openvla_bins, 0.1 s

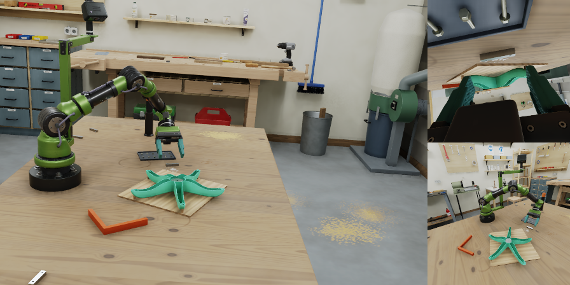R -169 45 1746, 20 81 -55, 95 -3 30, 77. Camera 626, 7 -95 -30

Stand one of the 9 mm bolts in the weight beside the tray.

124 121 131 143 127 133 255
